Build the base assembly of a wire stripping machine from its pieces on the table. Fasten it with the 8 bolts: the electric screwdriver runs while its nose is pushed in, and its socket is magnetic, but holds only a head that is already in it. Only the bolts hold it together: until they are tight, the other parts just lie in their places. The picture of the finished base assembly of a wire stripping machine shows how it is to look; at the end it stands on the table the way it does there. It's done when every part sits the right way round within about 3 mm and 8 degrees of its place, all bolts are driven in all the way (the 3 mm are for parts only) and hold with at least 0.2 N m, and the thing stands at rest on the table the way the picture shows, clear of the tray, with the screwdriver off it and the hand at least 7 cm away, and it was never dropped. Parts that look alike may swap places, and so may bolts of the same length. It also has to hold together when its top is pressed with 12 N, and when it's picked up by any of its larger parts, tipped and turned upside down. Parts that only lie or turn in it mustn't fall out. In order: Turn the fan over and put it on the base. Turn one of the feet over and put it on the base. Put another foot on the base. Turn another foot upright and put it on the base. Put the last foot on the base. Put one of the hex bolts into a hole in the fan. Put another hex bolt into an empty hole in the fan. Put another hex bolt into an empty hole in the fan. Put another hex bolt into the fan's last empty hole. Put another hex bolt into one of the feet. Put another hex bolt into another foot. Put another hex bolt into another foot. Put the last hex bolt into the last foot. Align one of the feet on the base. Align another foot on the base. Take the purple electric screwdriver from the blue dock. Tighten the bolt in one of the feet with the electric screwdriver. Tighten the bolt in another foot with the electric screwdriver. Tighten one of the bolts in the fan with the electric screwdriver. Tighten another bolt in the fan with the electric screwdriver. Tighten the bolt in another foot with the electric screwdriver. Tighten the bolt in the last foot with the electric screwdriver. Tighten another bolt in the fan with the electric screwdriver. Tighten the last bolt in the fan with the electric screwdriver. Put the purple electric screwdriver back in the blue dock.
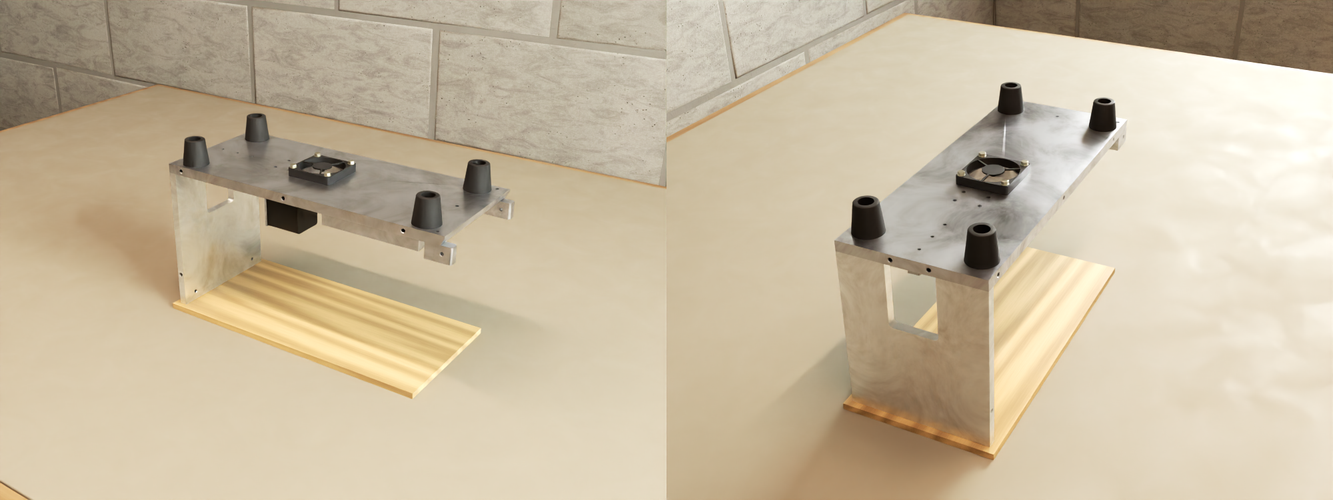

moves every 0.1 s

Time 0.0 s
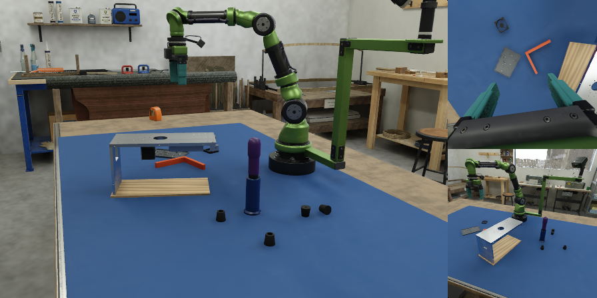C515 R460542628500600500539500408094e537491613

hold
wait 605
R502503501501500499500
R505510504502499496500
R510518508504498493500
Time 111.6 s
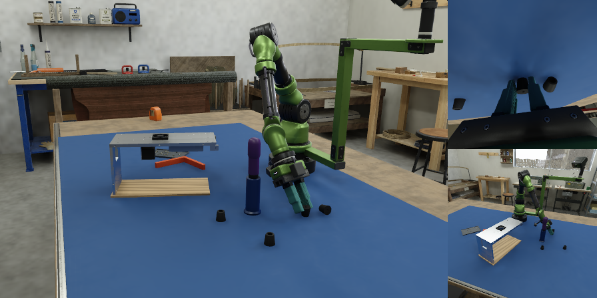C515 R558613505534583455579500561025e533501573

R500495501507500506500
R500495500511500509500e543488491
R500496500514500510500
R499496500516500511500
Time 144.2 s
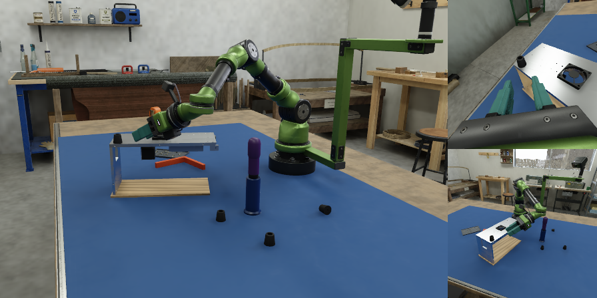C515 R447569526424549543552505585037e518514569

R542523478491510489500
R541524477491510489500e501512485
R540526477491510490500
R539526478491509490500
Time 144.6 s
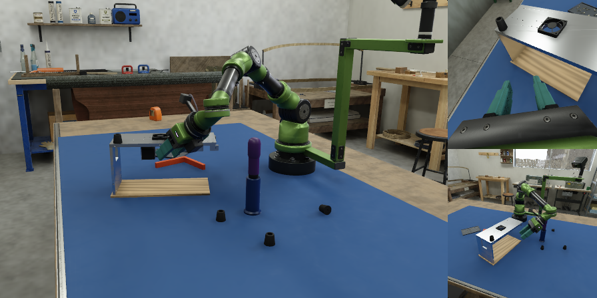C515 R466580516441566546565506576042e520519562

R539525478490509489500
R539525478490510489500
R541526478491509490500e497516490
R541527478491509490500
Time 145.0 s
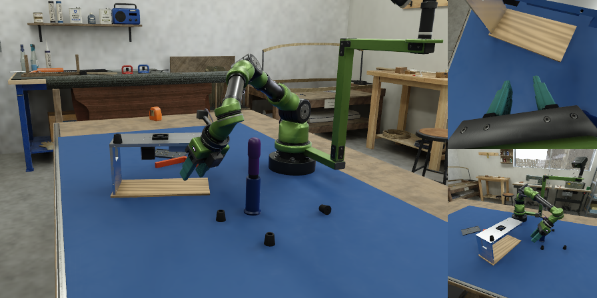C515 R484591507459581542576505565042e520525557

R539526479491509490500
R535524481492508491500
R525525487494506493500
R515524492496503496500
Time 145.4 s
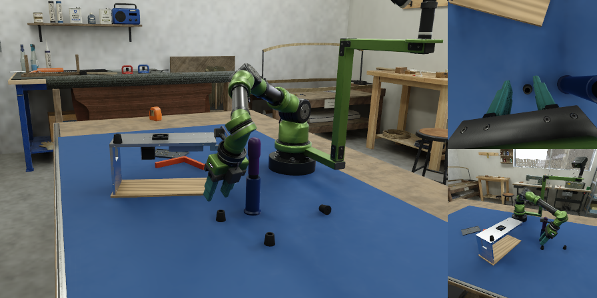C515 R498601500474589537583501556042e519531553

R507519496498501498500
R502512498
R500505499
hold
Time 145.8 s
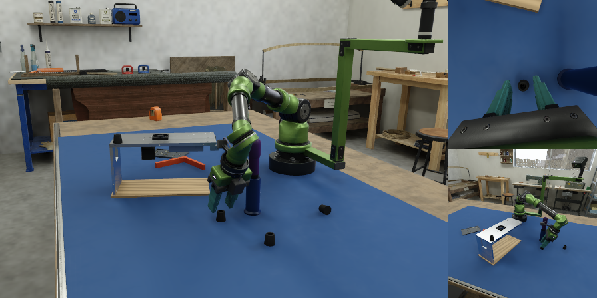C515 R501608498477591535584500554042e518534552

hold
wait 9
R500501500
R500507499
R500513499
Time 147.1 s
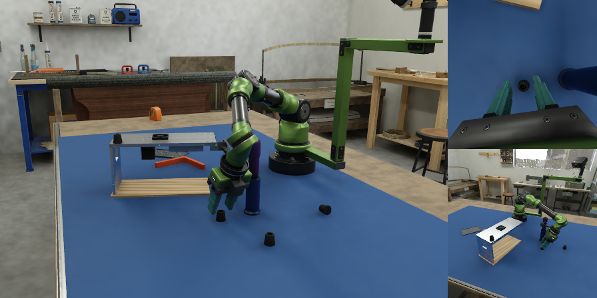C515 R501610498477591536584500554042e518535552

R501513499
R501510500
R500508500
R499505500e497506500
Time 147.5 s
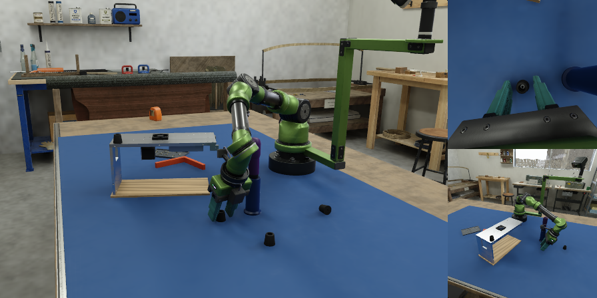C515 R502614498477591536584500554042e517538551

R500502500
hold
hold
R500500500500500500476
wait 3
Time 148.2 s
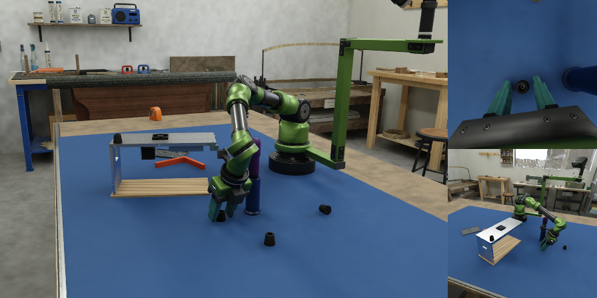C515 R502615498477591535584500554042e516539551

hold
hold
hold
hold
R500499500500500500493
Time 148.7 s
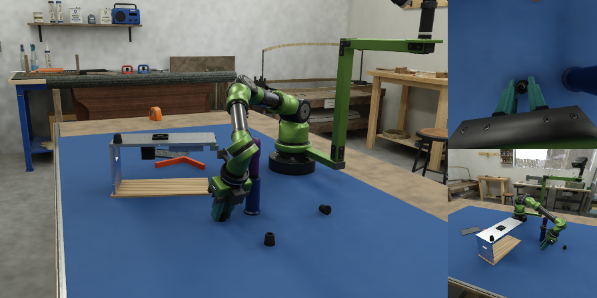C515 R502615498477591535584500554023e516539551

R500496500500500500504
R500493499
R500490499
R500488499
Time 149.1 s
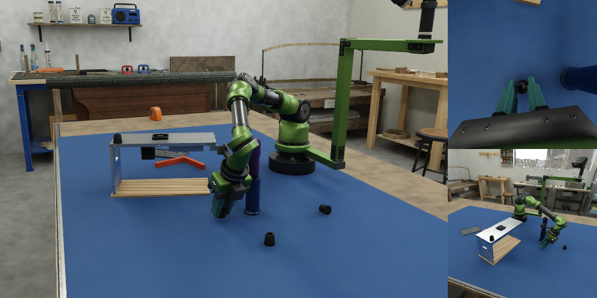C515 R502611498477591535584500554023e517537552

R500492499
hold
hold
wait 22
R497495503
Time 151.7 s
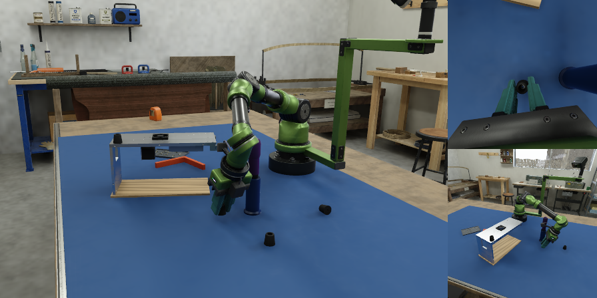C515 R502610497477591535584500554023e518536552

R492489507500501500500
R485482513500502500500
R480476519501502500500
R476471523500502500500
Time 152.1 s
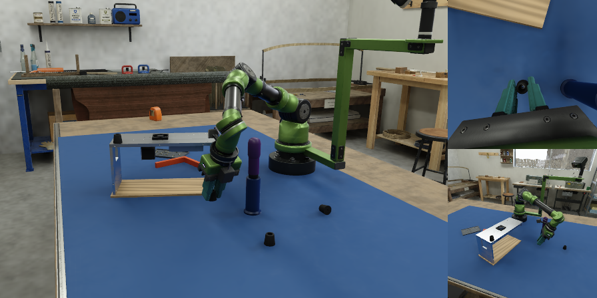C515 R495602503478591536585500552023e516530557

R473469525500502500500e492481524
R472468525500503500500
R473468524501503500500
R472469524501502500500
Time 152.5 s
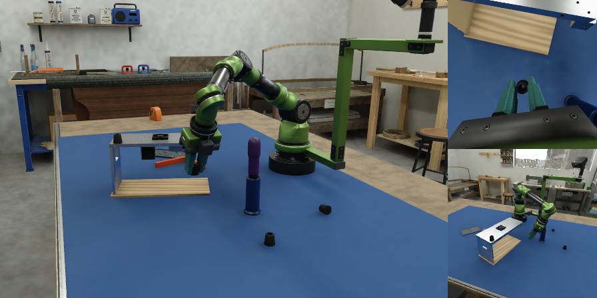C515 R483588513479591537587500549024e513522566

R470470524500502500500
R469471526500503501500
R470472528500503501500e497491517
R469475529500502500500
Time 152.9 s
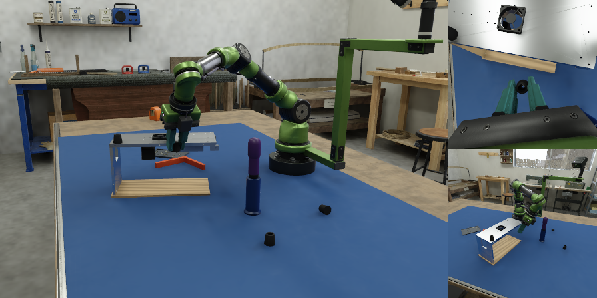C515 R468574526481591537589501545024e512516574

R467479529500502500500
R465484529501503500500
R465489531501503500500
R465494532500502501500
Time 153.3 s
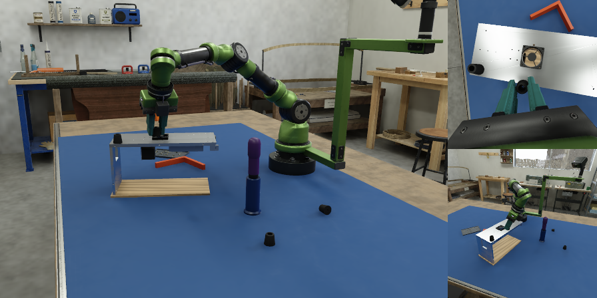C515 R452567539482591538591500542024e510516578

R465497533500502501500
R464499533500502500500
R463501533500503500500
R463502532
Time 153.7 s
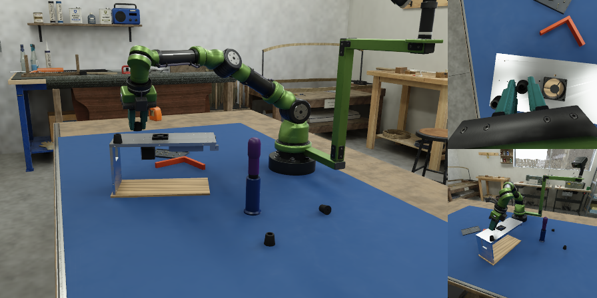C515 R435567554484591539592500538024e505521581

R464500531500502501500
R470503525500502501500
R479509517
R488512509
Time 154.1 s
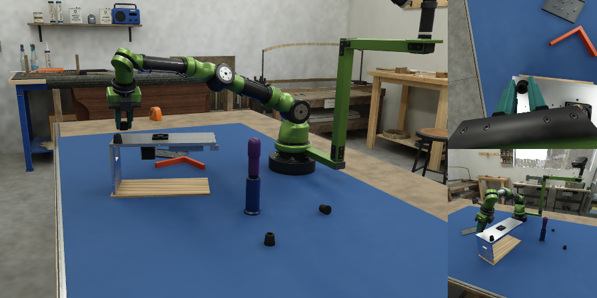C515 R424570564484591539593501536024e500532579

R495511503
R499507500
hold
hold
hold
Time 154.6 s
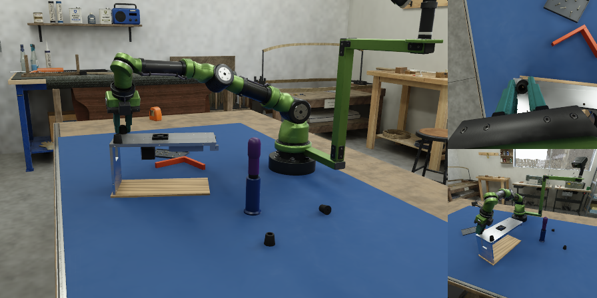C515 R423572564484591539593501537024e499533580

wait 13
R500501500
R500502499501499500500
R500503499501498500500
hold
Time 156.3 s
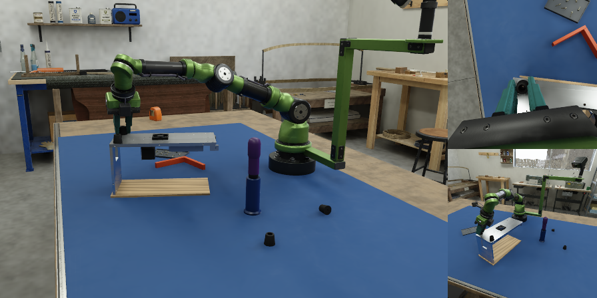C515 R423573563483590540592500538024e499532580

R500501500
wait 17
R500500500500500500514
hold
hold
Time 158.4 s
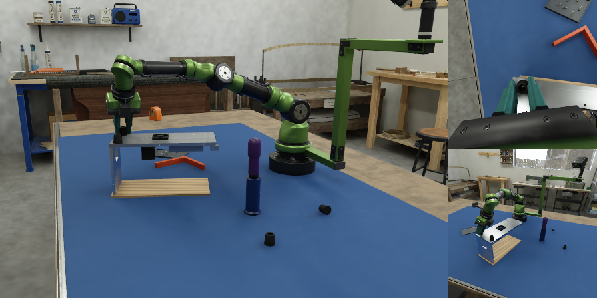C515 R423573563483590539592501538023e499532580

hold
hold
hold
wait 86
R500499500
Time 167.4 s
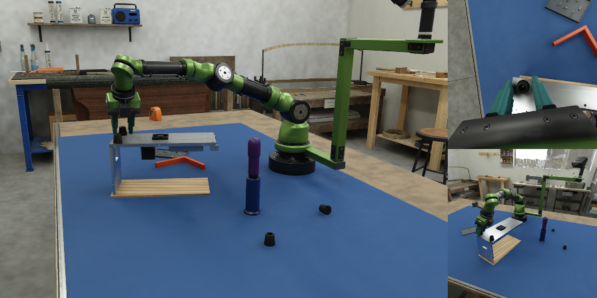C515 R423573563483590539592501538037e499532580

R500492500
R502483500
R513477495498500499500e506483507
R526475489497500499500
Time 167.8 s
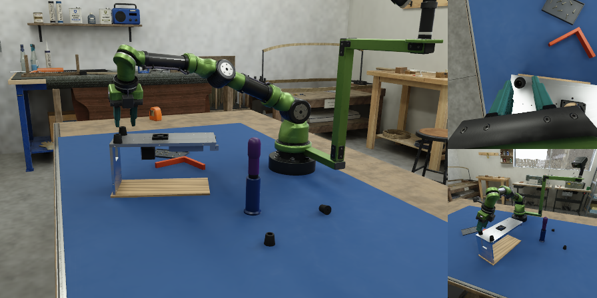C515 R427566562484591538592501538037e500529580

R538476485496500498500
R545479482494499497500
R546481481494499497500
R546481482494500497500
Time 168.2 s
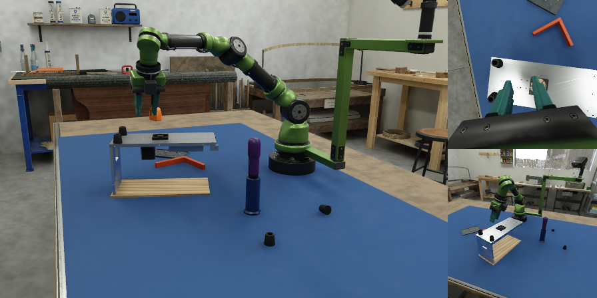C515 R444557555486594531592501539037e509512590

R546481483494500497500e520476515
R546482484494500497504
R546482484494500497500
R545480484494500497500
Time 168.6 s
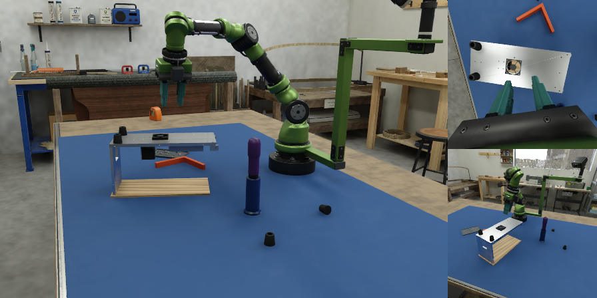C515 R467548548489597522592501540038e519501596

R545482484494500496500
R546485484494500496500
R547488483494499497500e520487509
R547491482494499497500
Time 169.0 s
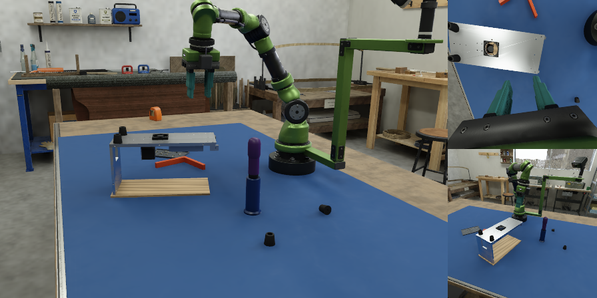C515 R488541541494599513591501541041e529494600

R547498481494500497500
R546507479494500497500
R543517481493499497500
R540524483493499497500e511495507
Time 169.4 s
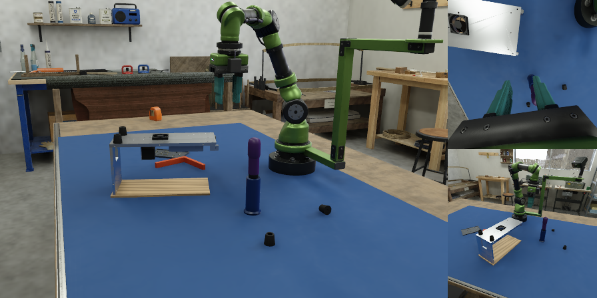C515 R508546533498600503591501541041e537490602

R539528485494500497500
R538531487494500497500
R537532487494499497500
R537533485494499497500
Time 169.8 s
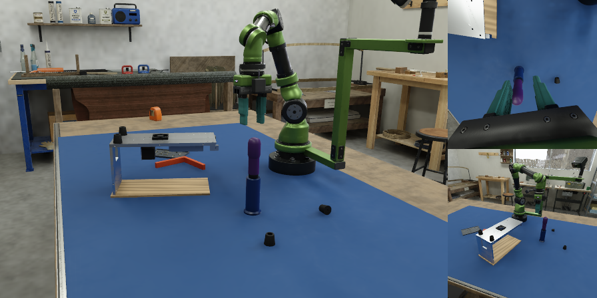C515 R525560527502600495591500542041e541489604

R539533485494499497500
R541533486494499497500
R540533486494500497500
R537533487494500497500
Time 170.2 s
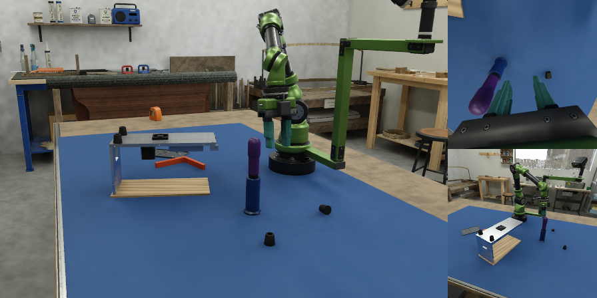C515 R543575521507599486591500542041e541489601

R535532487494499497500
R535531485494499498500
R535533484494499498500
R535535484494499497500
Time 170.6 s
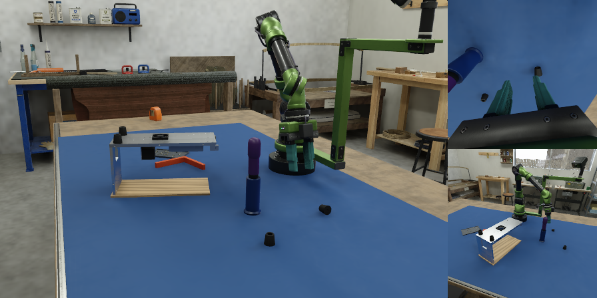C515 R559590515511597478590500543041e539491593

R535533484494499497500
R533530485494500498500
R525527489495500499500
R515525494497499499500
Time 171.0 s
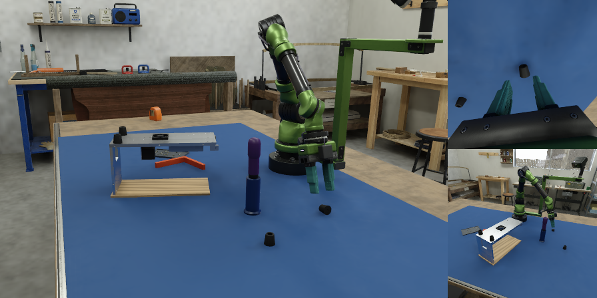C515 R571601510514595472590500543041e540495579

R507520498
R502514499
R499507500
R499502500
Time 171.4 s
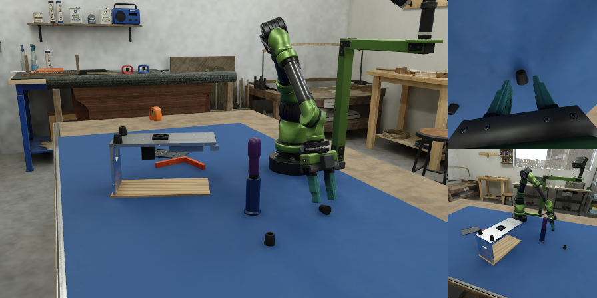C515 R573608510515595471590500544041e541497574

hold
R500500500
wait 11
R500502500
R499508500
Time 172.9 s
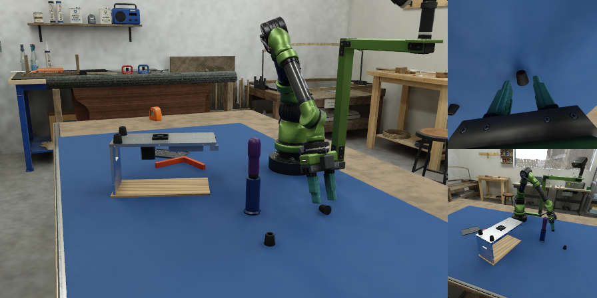C515 R573608510514595471590500544041e541497573

R499513500
R501513500
R501510501
R500506501
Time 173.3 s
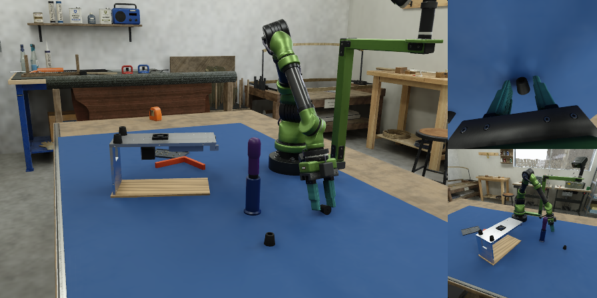C515 R573614510515595471590500544041e542498570

R499504500
hold
hold
R500500500500500500475
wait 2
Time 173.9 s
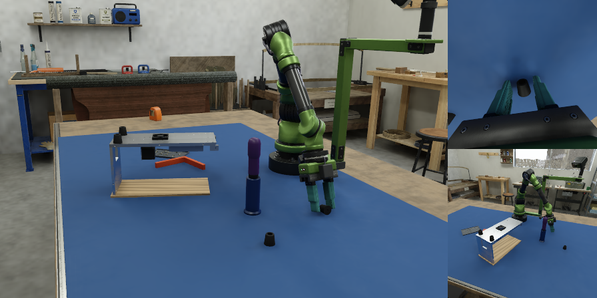C515 R573615510514595471590500544041e543499569

hold
hold
hold
hold
R500497500500500500491
